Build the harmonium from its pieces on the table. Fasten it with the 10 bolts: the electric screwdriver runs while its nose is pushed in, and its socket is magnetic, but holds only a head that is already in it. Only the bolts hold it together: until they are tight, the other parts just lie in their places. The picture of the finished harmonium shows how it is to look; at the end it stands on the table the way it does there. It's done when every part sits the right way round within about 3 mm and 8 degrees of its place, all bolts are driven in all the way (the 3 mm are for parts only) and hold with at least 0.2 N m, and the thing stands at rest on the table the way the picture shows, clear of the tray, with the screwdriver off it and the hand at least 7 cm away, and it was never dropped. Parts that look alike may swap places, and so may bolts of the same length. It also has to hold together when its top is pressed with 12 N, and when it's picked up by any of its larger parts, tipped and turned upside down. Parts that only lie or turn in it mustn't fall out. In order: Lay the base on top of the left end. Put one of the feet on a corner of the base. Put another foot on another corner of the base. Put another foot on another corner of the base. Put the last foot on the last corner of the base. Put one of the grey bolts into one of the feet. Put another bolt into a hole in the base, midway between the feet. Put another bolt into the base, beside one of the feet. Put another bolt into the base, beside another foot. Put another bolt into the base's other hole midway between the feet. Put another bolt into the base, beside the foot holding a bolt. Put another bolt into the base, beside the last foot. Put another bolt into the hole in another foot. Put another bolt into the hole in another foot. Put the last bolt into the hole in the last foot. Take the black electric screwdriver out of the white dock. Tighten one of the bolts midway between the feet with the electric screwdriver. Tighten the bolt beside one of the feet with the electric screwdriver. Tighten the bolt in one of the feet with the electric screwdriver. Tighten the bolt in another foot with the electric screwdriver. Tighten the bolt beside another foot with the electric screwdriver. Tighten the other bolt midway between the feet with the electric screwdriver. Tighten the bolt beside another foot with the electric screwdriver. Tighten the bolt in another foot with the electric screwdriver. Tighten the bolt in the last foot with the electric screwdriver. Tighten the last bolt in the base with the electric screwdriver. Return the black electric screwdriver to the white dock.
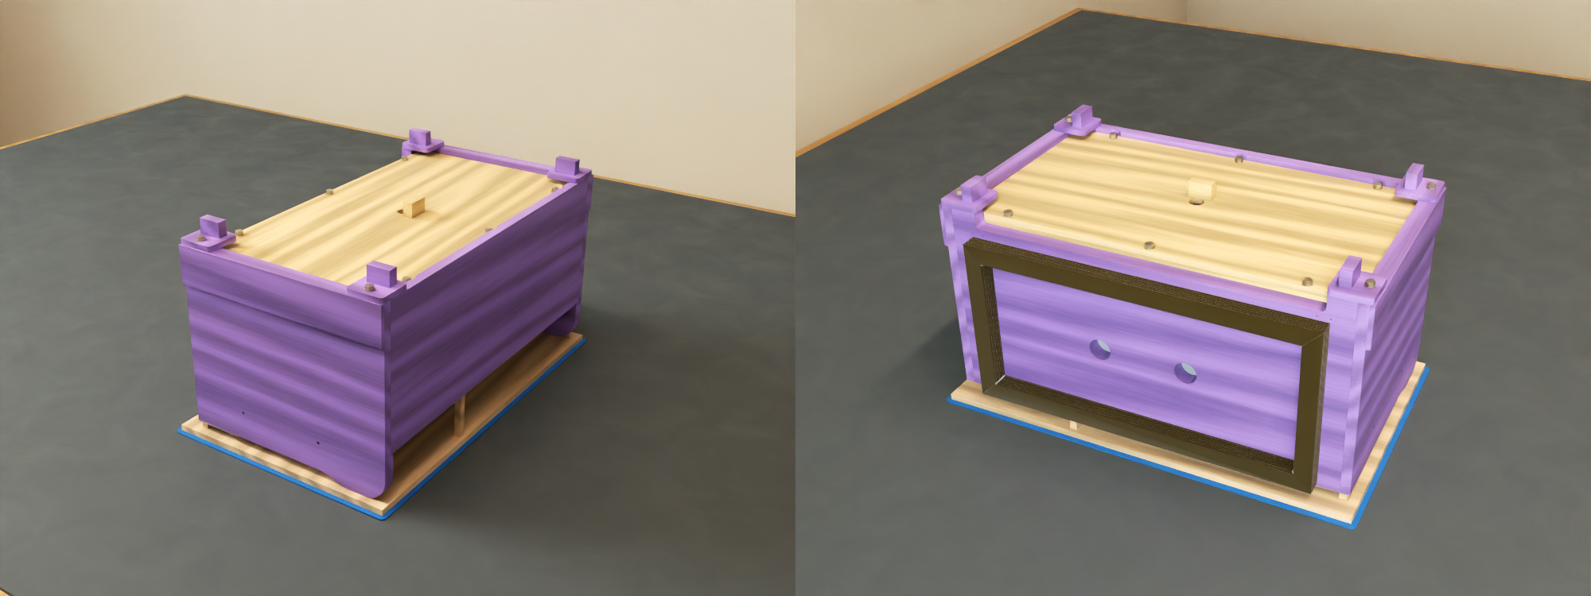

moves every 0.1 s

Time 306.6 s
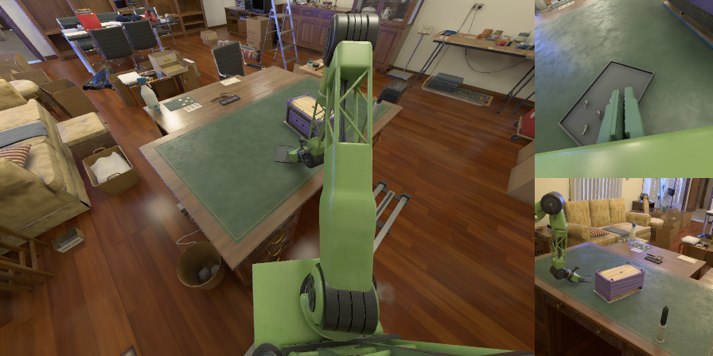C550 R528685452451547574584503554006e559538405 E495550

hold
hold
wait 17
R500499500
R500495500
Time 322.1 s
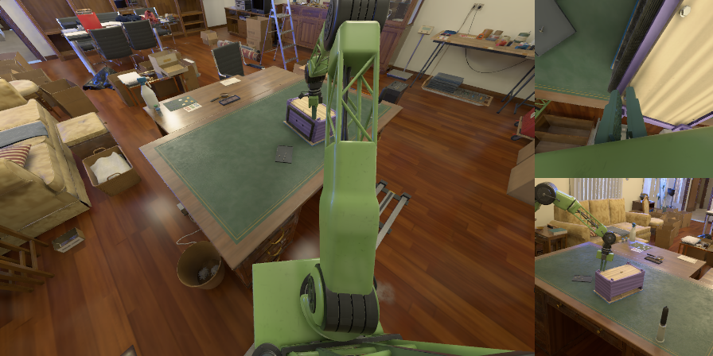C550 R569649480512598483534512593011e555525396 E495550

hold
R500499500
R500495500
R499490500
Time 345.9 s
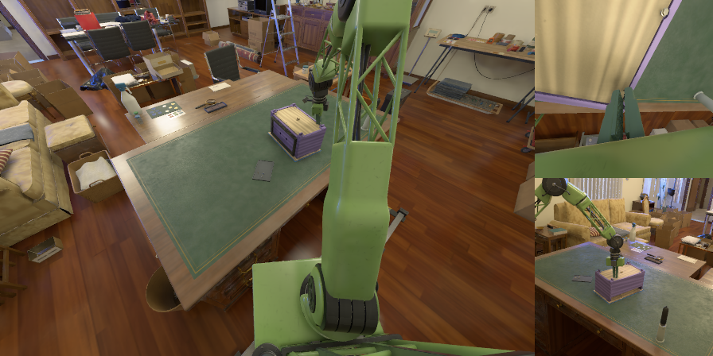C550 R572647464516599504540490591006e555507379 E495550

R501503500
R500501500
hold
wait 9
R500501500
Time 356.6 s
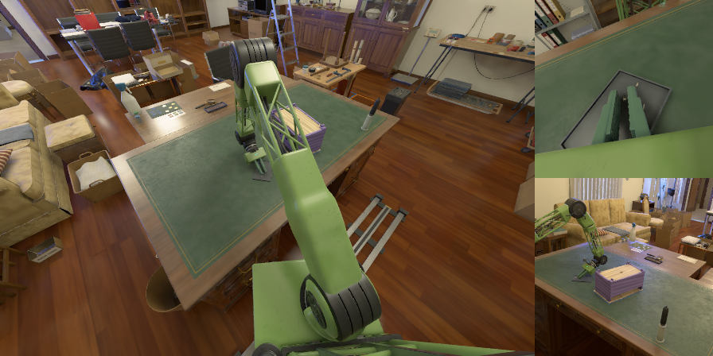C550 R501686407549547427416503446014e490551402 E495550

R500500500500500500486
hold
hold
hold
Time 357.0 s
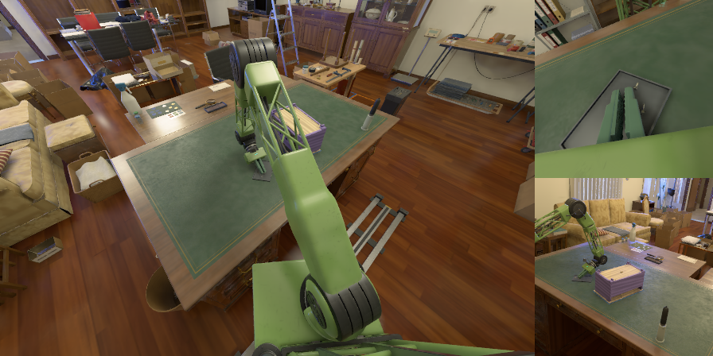C550 R501686408549547427416503446006e490551402 E495550

hold
hold
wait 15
R500497500
R500493500
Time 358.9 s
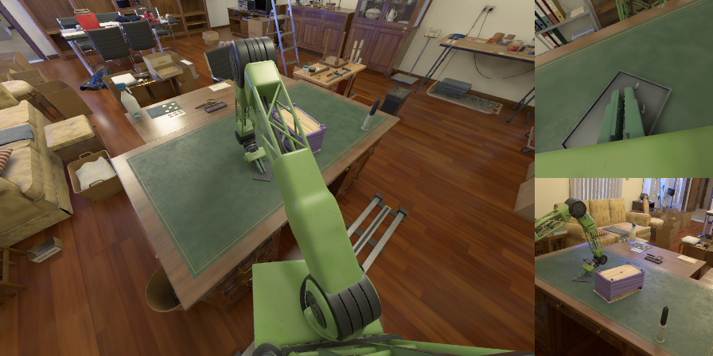C550 R501685407549547427416503446006e490550402 E495550

R500486500
R501480500501500500500
R505471502502501500500
R509463505503501501500
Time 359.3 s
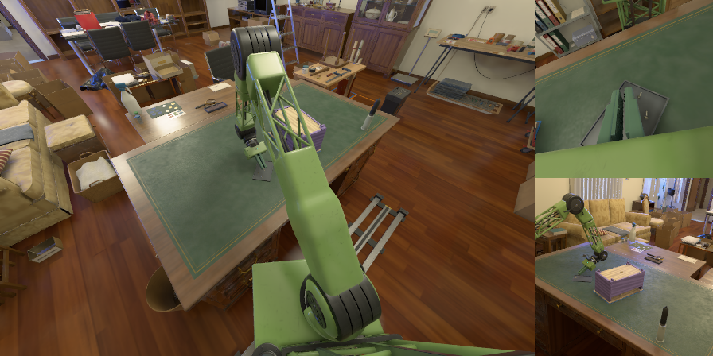C550 R502674408548549427415504447006e493543398 E495550

R515458509505501502500
R520457512508502503500
R526460515510503504500
R531464518512503505500
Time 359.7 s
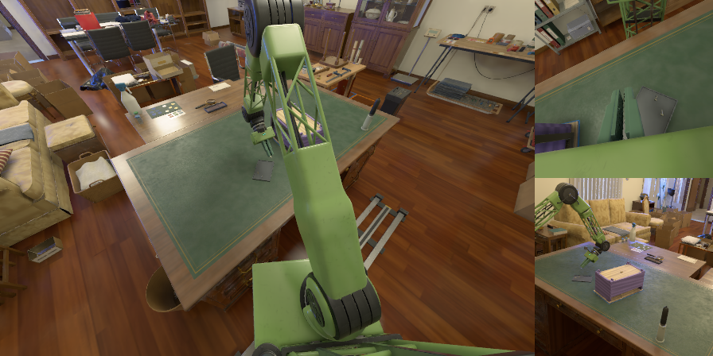C550 R512656414542561433413505450006e504526389 E495550

R533469521513503505500
R535471523514503505500
R538475525515503506500
R540478526516504507500
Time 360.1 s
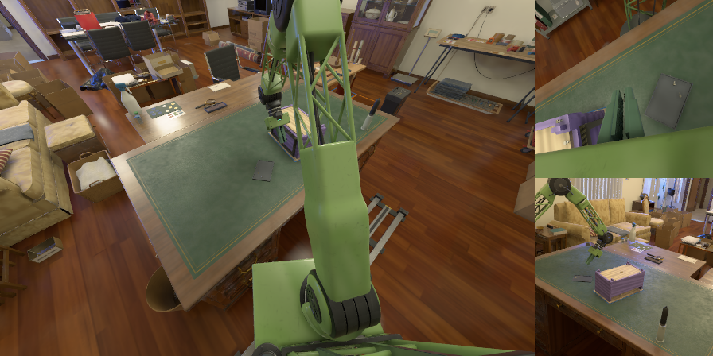C550 R527644424533577445410507456006e521511380 E495550

R541482527517504506500
R541484527518504506500
R541485527518504507500
R542488528517504507500
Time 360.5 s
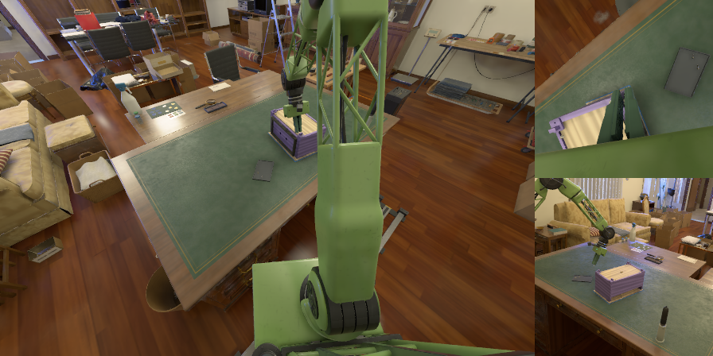C550 R545637436521591465407508464006e537501371 E495550

R543491528517504506500
R543494528518504506500
R543496527518504507500
R542499528518504507500
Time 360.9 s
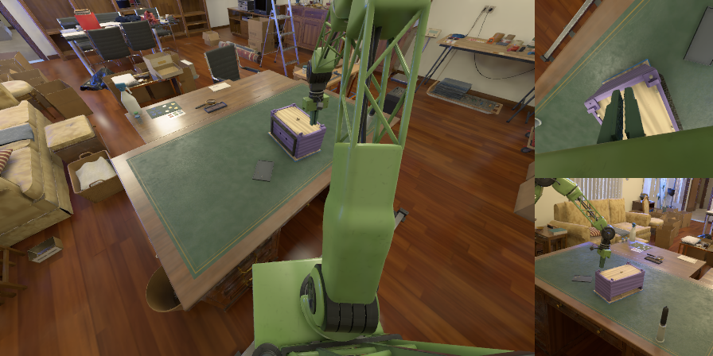C550 R562634446511598485405507471006e551496365 E495550

R541503528517504507500
R541509527517504506500
R534516522514503505500
R523519515510502503500
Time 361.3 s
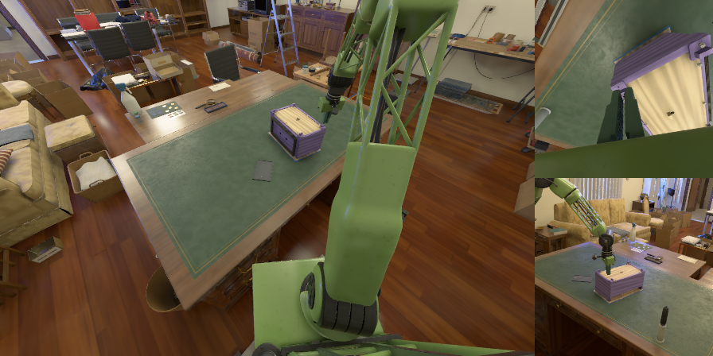C550 R580638458501600510403503478006e564497365 E495550

R512519508506502502500
R504516503502501501500
R500511501
R499508500
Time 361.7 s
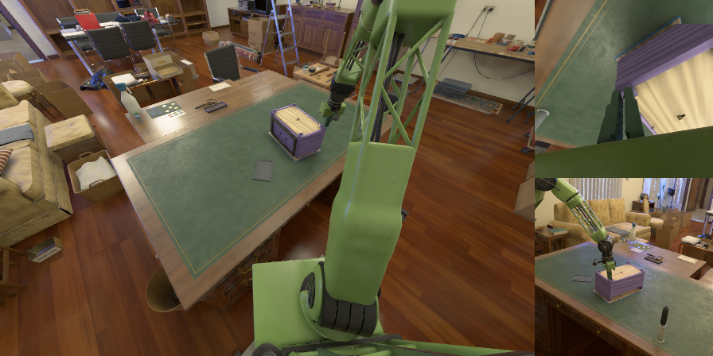C550 R582645459500599513402503479006e567500368 E495550

R500504500
hold
hold
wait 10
R500502500
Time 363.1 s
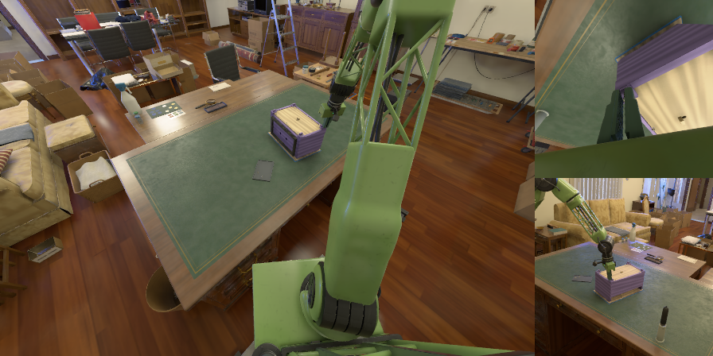C550 R582645459500599513402503479006e567500369 E495550

R500503500
R500503500
R500502499
R500502500
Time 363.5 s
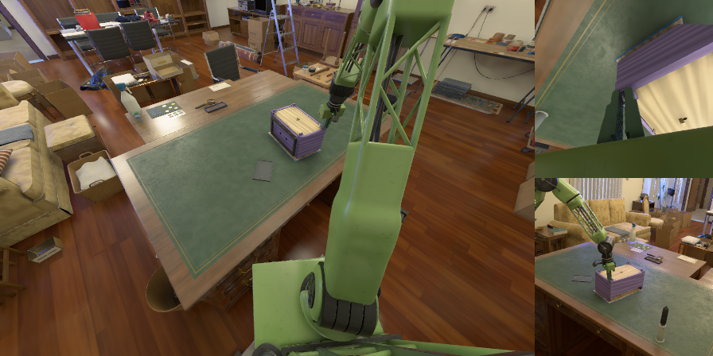C550 R582646459500599513402503479006e567501369 E495550

hold
R499501501
hold
R499501500501500500500
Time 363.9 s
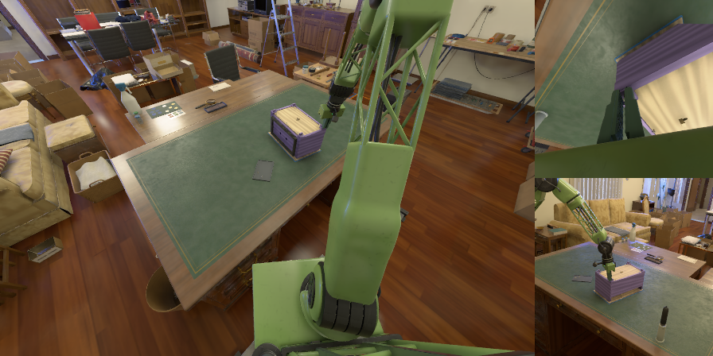C550 R581647460500599513402503479006e567501370 E495550

R500501499502500500500
R501501499503500501500
R501501500504500501500
hold
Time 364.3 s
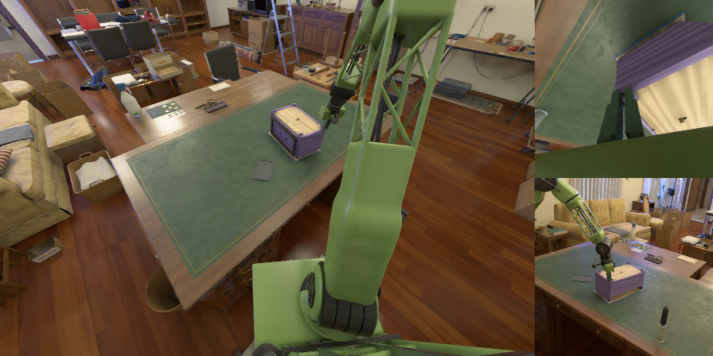C550 R581647459499598517402503479006e567500369 E495550

hold
hold
hold
hold
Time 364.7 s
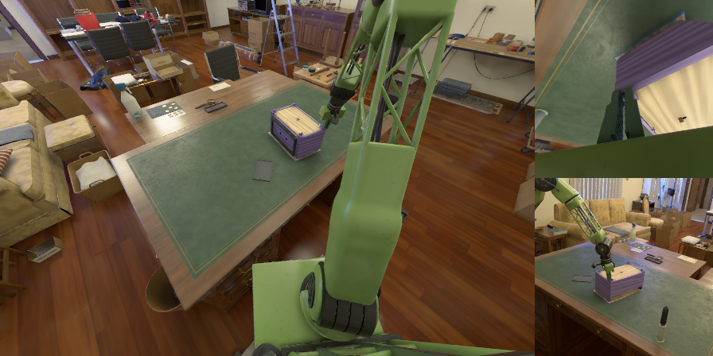C550 R581647459499598518402503479006e567500369 E495550

hold
hold
hold
hold
R500500500501500500514
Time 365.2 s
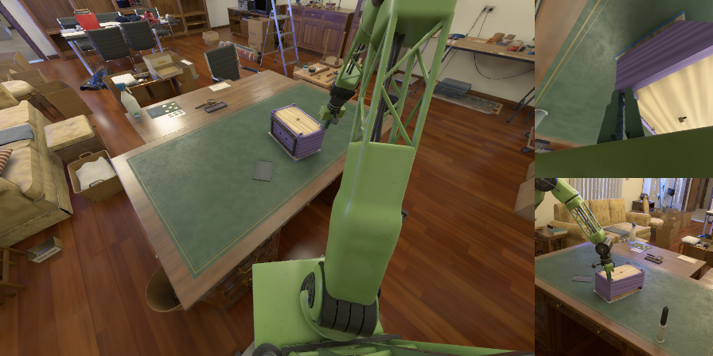C550 R581647459499598518402503479006e567500369 E495550

R500500500501500500504
R500500500500500500500
R500500500
R500499500
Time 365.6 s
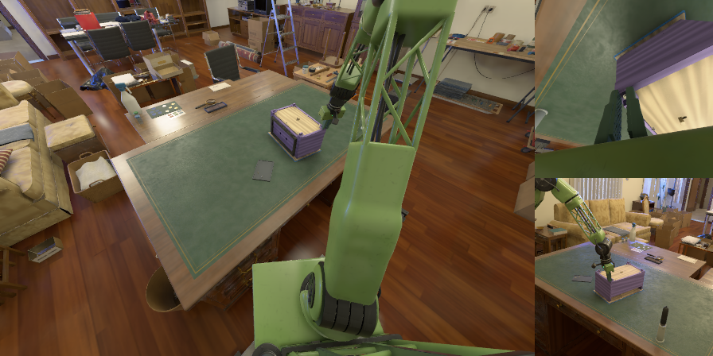C550 R581647459499598518402503479010e567500369 E495550

R500495500
R499490500
R498485499499500500500
R494483497498500500500
